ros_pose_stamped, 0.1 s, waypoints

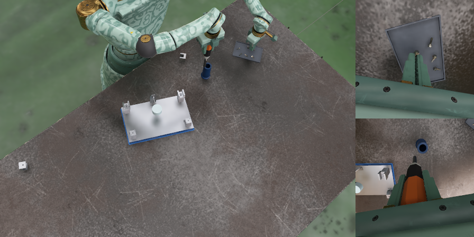R 466 101 271, 0 1 -100, 22 98 1, 30. L 499 424 34, 2 -5 -100, 12 -99 5, 3. Base. Camera 1129 -755 1795, -29 31 -90, 65 76 6
right_pose: {position: {x: 0.4661, y: 0.1014, z: 0.2705}, orientation: {x: -0.110, y: -0.994, z: -0.003, w: 0.000}}
right_gripper: {position: 0.0297}
left_pose: {position: {x: 0.4990, y: 0.4241, z: 0.0340}, orientation: {x: 0.998, y: 0.061, z: 0.010, w: 0.027}}
left_gripper: {position: 0.0025}
base: {forward: 0.0000, left: 0.0000, turn_left: 0.000}

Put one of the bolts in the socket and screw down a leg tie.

right_pose: {position: {x: 0.4564, y: 0.0394, z: 0.2798}, orientation: {x: -0.110, y: -0.994, z: -0.002, w: -0.001}}
right_gripper: {position: 0.0007}
left_pose: {position: {x: 0.4424, y: 0.3502, z: 0.0496}, orientation: {x: 0.989, y: -0.051, z: 0.052, w: 0.129}}
left_gripper: {position: 0.0001}
base: {forward: 0.0000, left: 0.0002, turn_left: 0.000}
